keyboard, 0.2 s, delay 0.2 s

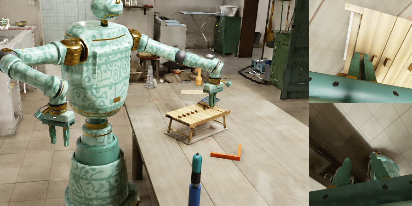R -340 569 1136, 0 100 0, -95 0 31, 44. L 326 617 1717, 0 100 0, -75 0 -66, 7. Base. Camera 1507, 1 34 94, 100 -2 0

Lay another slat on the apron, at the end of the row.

L> f2 x7
